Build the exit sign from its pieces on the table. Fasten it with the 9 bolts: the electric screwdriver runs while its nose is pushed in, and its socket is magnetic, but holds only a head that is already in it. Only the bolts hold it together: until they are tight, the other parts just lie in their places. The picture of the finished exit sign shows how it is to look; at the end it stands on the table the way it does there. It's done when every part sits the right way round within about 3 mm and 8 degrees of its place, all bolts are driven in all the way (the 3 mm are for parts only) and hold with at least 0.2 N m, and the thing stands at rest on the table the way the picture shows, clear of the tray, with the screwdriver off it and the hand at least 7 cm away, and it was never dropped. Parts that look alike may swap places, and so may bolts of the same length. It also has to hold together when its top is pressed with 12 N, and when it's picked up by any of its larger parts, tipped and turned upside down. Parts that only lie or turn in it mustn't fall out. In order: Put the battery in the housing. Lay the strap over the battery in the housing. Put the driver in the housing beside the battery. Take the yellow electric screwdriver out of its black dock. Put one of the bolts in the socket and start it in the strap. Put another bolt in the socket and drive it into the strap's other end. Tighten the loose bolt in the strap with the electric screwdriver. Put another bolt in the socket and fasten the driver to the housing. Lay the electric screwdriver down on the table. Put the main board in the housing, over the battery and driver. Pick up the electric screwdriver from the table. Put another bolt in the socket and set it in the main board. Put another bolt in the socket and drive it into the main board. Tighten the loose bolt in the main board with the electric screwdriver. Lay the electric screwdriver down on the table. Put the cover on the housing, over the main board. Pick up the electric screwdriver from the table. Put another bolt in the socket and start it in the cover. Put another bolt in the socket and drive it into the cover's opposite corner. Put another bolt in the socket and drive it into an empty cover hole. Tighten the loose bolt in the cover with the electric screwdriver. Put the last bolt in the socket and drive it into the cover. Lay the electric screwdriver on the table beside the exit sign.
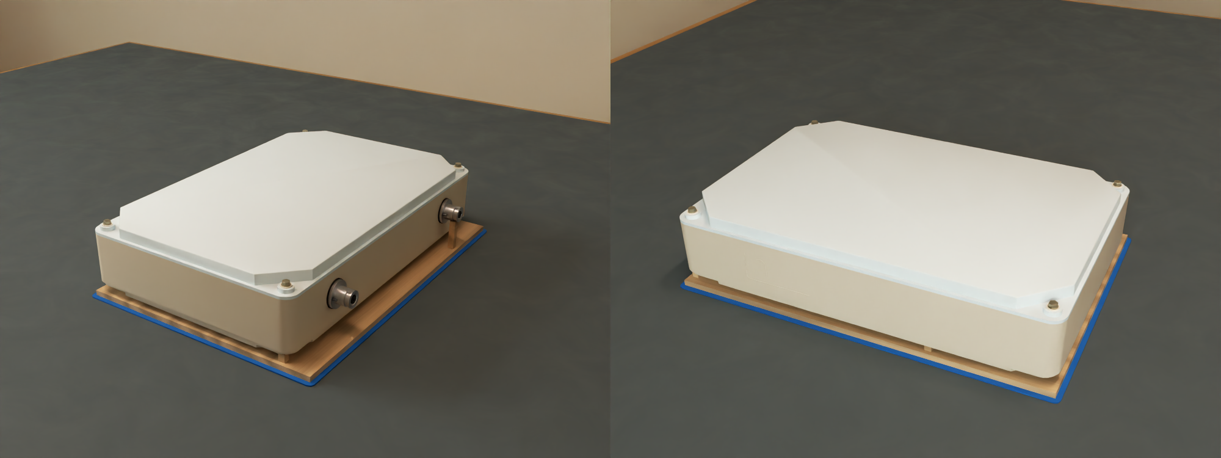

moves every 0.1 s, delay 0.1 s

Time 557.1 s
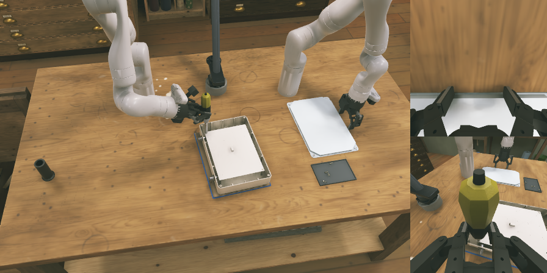C552 R500735459572557539548499412032e434618458 L652779486499600499519499402085e629623481

hold
hold
hold
hold
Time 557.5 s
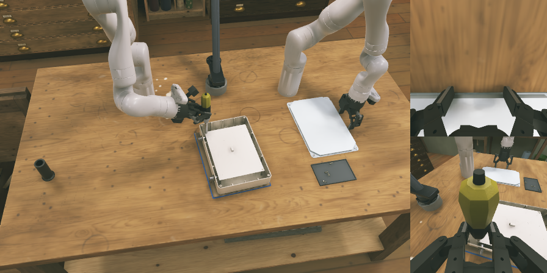C552 R500735459572557539548499412032e434618458 L652779486499600499519499402085e629623481

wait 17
R500499501
R500496501
R500494501
R500489500500500501500
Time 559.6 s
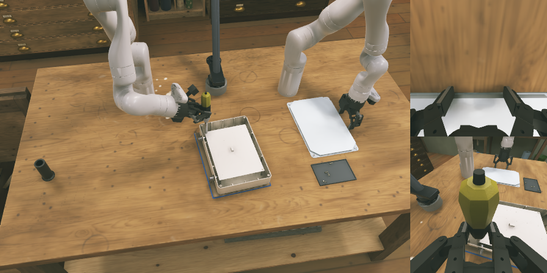C552 R500734459572557539548499412032e434617459 L652779486499600499519499402085e629623481

R499472498499500502500
R497463492497500505500
R493475482495499510500
R489494471493499514500
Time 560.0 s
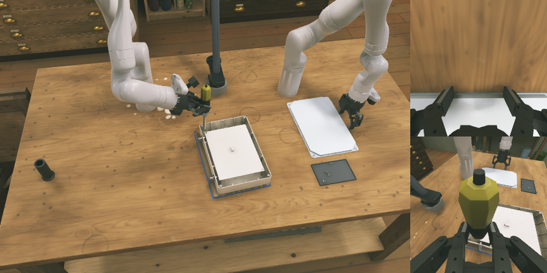C552 R499723457568563537548499412032e434611471 L652779486499600499519499402085e629623481

R488509466492500516500
R489515466490500517500
R490519468490500518500
R489519467490500518500
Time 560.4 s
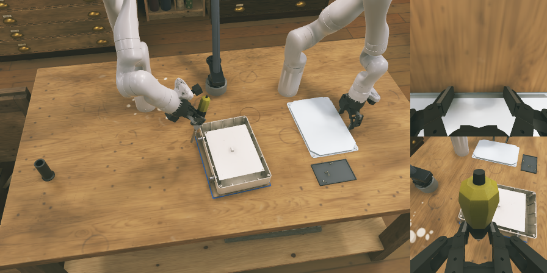C552 R494727443551581529549501413032e438609477 L652779486499600499519499402085e629623481

R489519468490500518500
R488519467490500517500
R488520467490500517500
R488520467490500518500
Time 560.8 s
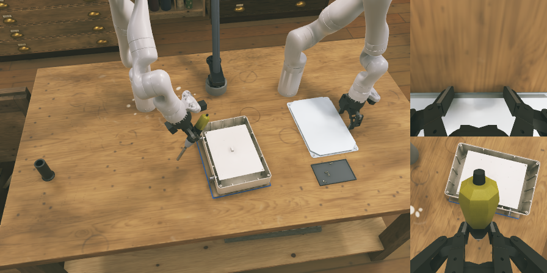C552 R490735430528594517548501412032e444610475 L652779486500600499519499402085e629623481

R488520467489500518500
R489519466489500518500
R491519467490500518500
R491519468490500518500
